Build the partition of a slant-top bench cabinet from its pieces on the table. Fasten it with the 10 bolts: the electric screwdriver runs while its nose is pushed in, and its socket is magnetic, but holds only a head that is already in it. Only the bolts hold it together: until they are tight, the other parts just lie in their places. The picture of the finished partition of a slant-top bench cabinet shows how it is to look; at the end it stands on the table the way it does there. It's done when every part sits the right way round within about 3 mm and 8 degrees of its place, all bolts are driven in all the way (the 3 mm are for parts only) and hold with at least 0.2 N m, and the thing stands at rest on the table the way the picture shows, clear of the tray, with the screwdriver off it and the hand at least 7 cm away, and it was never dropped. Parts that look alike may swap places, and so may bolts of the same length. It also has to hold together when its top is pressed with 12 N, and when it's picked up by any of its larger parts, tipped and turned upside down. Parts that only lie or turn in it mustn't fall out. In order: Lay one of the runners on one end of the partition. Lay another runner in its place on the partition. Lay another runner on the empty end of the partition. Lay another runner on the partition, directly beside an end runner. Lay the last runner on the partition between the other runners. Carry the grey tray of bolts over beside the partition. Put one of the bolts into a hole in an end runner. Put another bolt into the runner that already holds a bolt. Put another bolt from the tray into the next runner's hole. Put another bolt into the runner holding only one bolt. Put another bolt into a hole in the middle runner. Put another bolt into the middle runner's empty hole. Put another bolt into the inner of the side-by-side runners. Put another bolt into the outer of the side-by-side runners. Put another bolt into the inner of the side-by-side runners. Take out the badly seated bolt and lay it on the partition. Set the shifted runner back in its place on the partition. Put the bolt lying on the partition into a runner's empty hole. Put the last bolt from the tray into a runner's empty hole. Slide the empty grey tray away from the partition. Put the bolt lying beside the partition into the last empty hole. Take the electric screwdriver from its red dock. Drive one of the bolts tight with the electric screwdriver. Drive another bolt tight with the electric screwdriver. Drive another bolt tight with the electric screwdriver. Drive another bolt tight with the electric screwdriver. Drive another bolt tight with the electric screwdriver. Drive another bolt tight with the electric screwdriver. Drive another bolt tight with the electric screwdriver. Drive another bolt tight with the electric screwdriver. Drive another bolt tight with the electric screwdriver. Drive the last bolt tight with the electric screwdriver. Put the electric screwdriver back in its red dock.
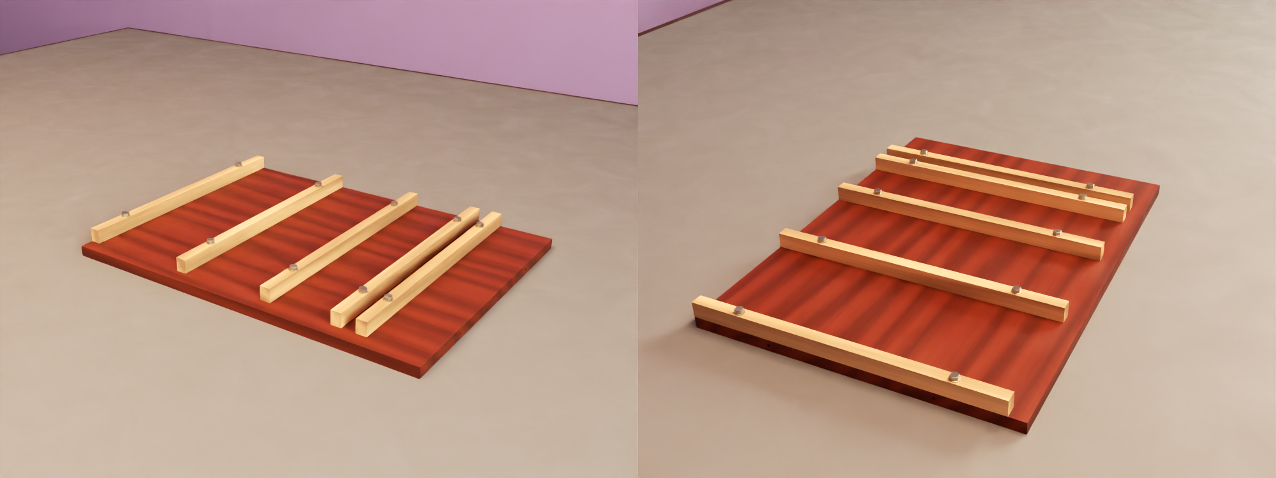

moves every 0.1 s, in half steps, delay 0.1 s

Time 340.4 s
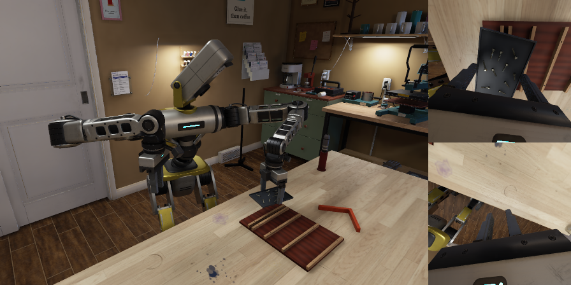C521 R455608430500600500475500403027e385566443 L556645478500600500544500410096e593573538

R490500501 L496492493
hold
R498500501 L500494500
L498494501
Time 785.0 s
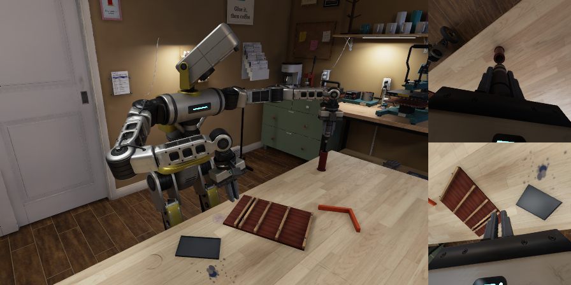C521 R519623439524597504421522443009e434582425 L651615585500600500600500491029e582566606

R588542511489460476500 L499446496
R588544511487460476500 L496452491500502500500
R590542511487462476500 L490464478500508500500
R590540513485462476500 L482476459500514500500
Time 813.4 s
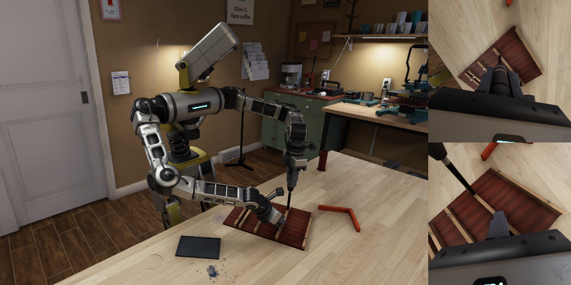C521 R567662461566568532545499411000e461608445 L576632482500600501518501402029e588580552

hold
hold
hold
hold
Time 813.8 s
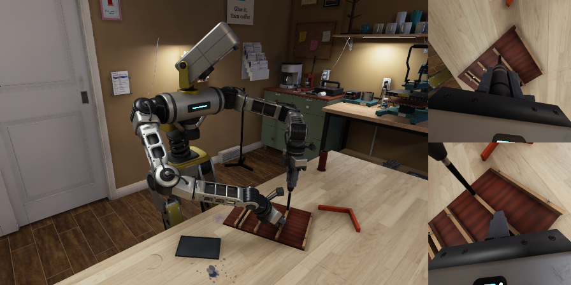C521 R567662461566568532545499411000e461608445 L576632482500600501518501402029e588580552

hold
hold
hold
hold
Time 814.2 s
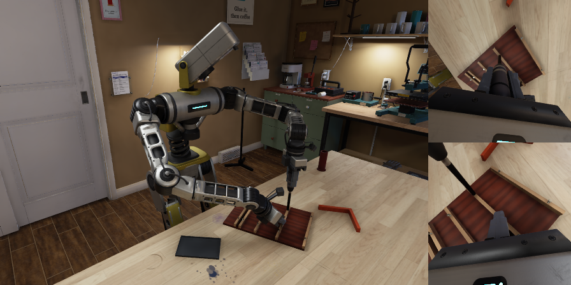C521 R567662461566568532545499411000e461608445 L576632482500600501518501402029e588580552

L502510498
L502512498
hold
hold
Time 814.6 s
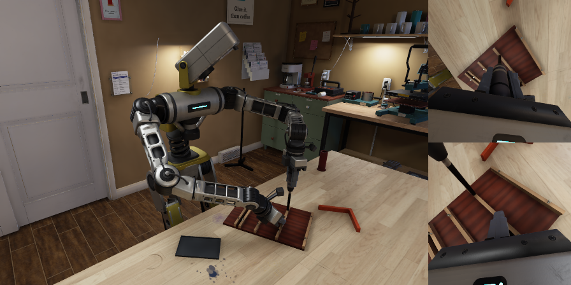C521 R567662461566568532545499411000e461608445 L576632482500600501518501402029e588580552

L502512498
hold
hold
L500510500
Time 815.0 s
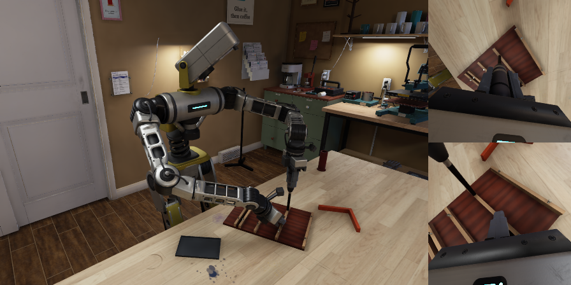C521 R567662461566568532545499411000e461608445 L576633482500600501518501402029e588580552

hold
L500512498
hold
hold
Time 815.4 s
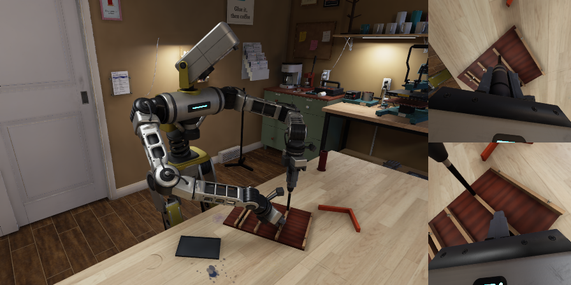C521 R567662461566568532545499411000e461608445 L576633482500600501518500402029e588580552

hold
hold
hold
hold
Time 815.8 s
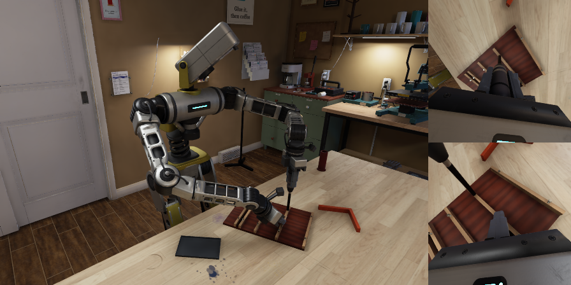C521 R567662461566568532545499411000e461608445 L576633482500600501518501402029e588580552

hold
hold
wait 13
L500508498
L502502498
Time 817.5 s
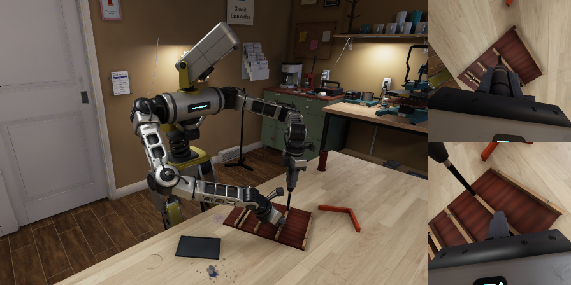C521 R567662461566568532545499411000e461608445 L576633482500600501518501402029e588580552

L502494498
R494526499 L502480500
R494524499 L498464500
R493514497 L491456504
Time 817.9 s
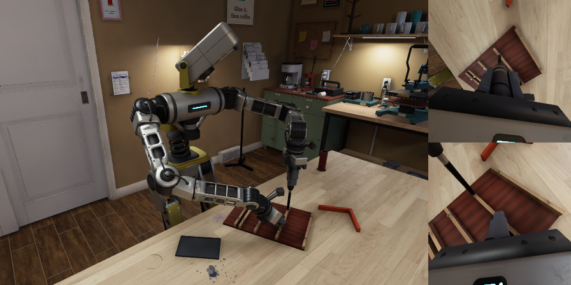C521 R567662461565568532545499411000e460608445 L576629482500600500517500402029e588580552

R495500497 L482466510
R492484502 L465482521
R484470511 L453496532
R463472521 L445506533
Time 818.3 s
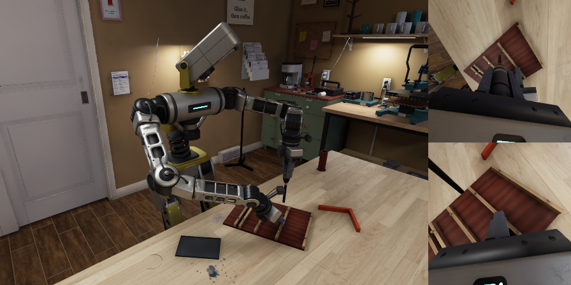C521 R565659461564570532545500411000e460607444 L571624485500600500517500402029e589577554

R447486529 L446512527
R439500530 L461512520
R445506529 L478506514
R459516522 L489502508
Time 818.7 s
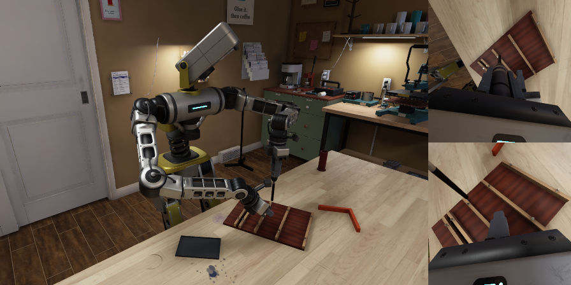C521 R553657468564570531544500410000e447606439 L561626491500600500517500402029e589579556

R474524513
R487524507
R494522503
R496520501
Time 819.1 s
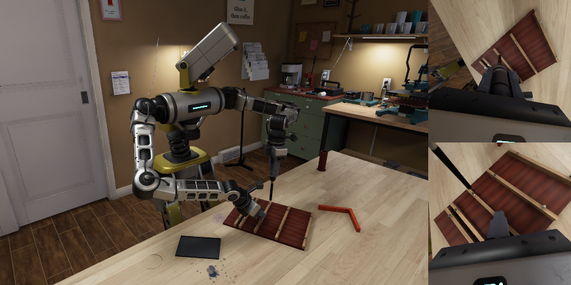C521 R549661469564570532545500411000e444608439 L560626491500600500518500402029e589579557

R494518501
R492522502
R492526502
hold
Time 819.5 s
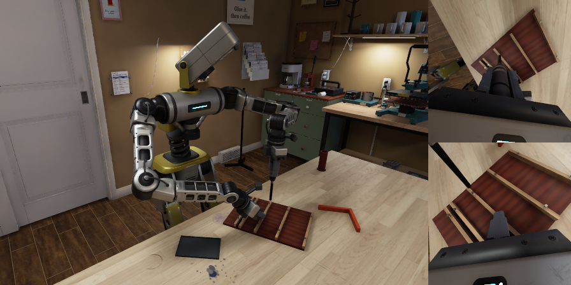C521 R549662470565569532545499411000e444609440 L560626491500600500518500402029e589579557

R492526500
hold
hold
L502500498
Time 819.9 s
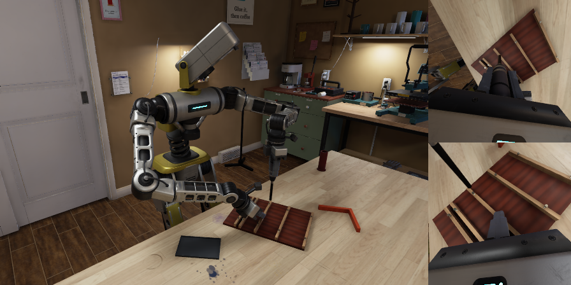C521 R549662470566568532545499411000e443609440 L560626491500600500517500402029e589579557

hold
hold
hold
hold
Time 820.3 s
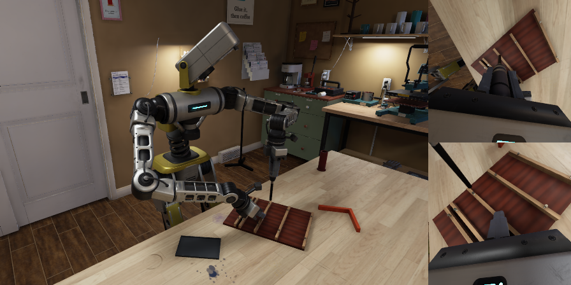C521 R549662470566568532545499411000e443609440 L560626491500600500518500402029e589579556

hold
hold
hold
hold
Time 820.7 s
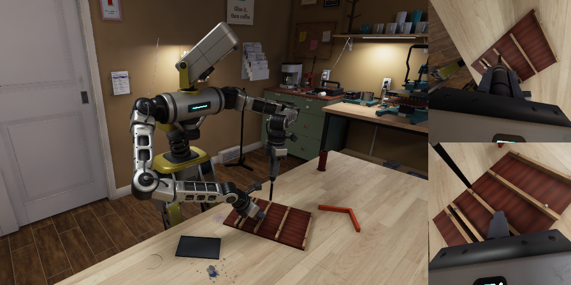C521 R549662470566568532545499411000e443609440 L560626491500600500517500402029e589579556

L500502500
L500506498
L497510496
L495512497
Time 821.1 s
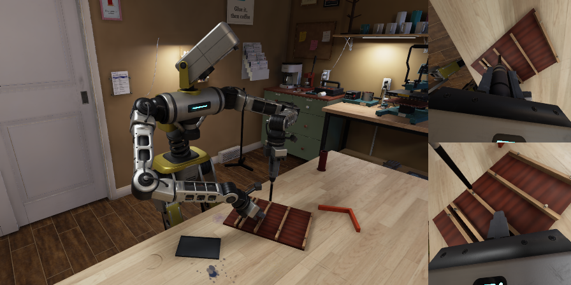C521 R549662470566568532545499411000e443609440 L560627491500600500518500402029e589580556

L496514499
L498512498
L500508498
L502506498
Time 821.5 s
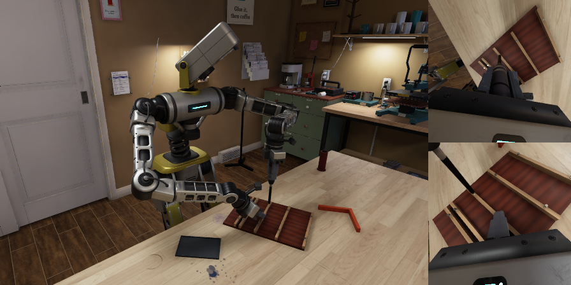C521 R549662470566568532545499411000e443609440 L559630491500600500518500402029e589581556

L502506500
L502508498
L502510498
L502514500
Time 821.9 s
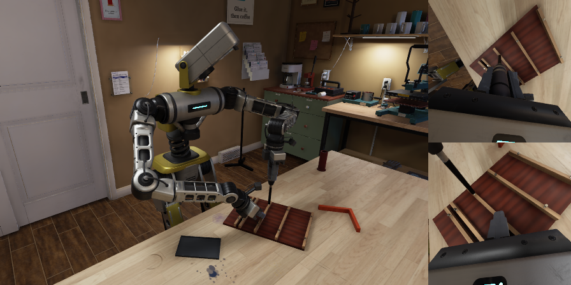C521 R549662470566568532545499411000e443609440 L559630491500600501518501402029e589581556

L502514500
L502512500
hold
L504512499498500500500
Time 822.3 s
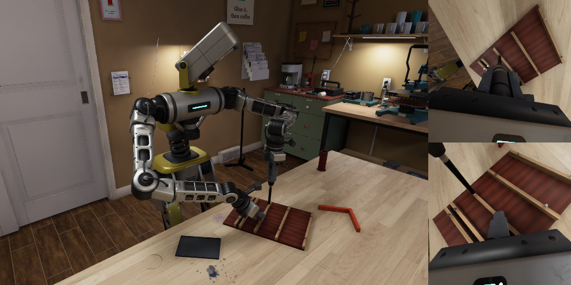C521 R549662470566568532545499411000e443609440 L559631491499600501517501402029e589582556

hold
L502512500
hold
hold
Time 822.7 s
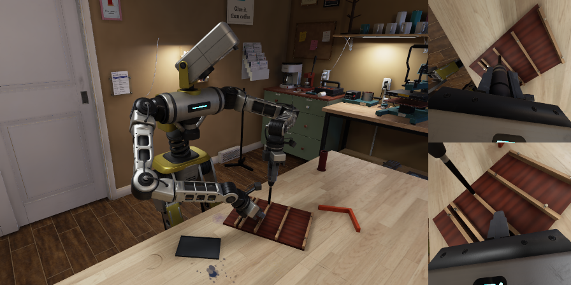C521 R549662470566568532545499411000e443609440 L559632491499600500517500402029e589582556

L502512498
hold
hold
L502510498
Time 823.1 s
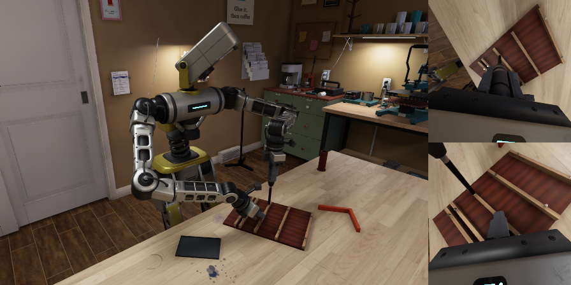C521 R549662470566568532545499411000e443609440 L559632491499600500517500402029e589582556

hold
hold
hold
hold
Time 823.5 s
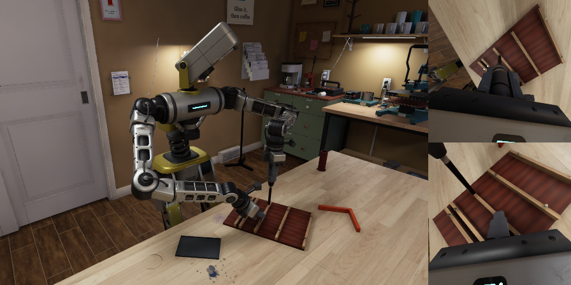C521 R549662470566568532545499411000e443609440 L559632491499600500517501402029e589582556

hold
hold
hold
L504512497
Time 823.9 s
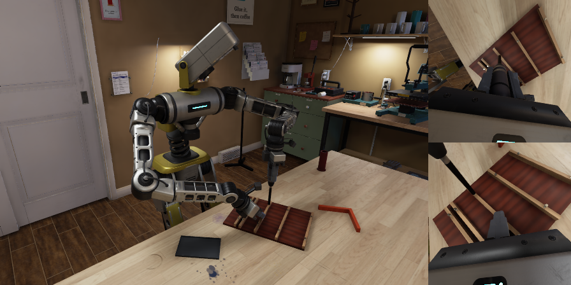C521 R549662470566568532545499411000e443609440 L559632491499600500517501402029e589582556

hold
L502510500
L502510500
hold
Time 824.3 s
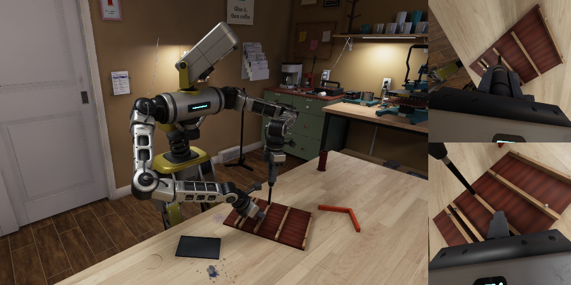C521 R549662470566568532545499411000e443609440 L559632491499600500517500402029e589582556

hold
hold
hold
hold
